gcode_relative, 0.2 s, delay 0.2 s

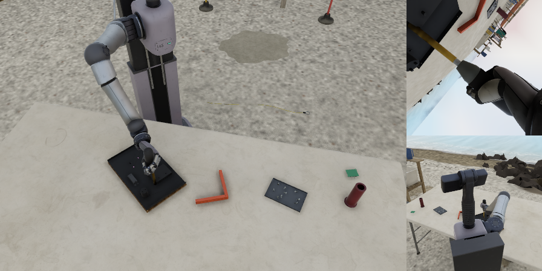R 650 -318 163, 73 -64 -24, 66 75 0, 0, tips 12 36 102, 18 41 103, 4 38 101, -9 38 100. Base. Camera 1331 -441 1125, -58 30 -76, 48 88 -1

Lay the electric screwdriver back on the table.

G91 G1 X-1.3 Y0.7 Z1.2
M100 (thumb) -0.1 6.1 -6.8
M100 (index) 0.8 2.2 1.2
M100 (ring) 0.3 1.2 1.7
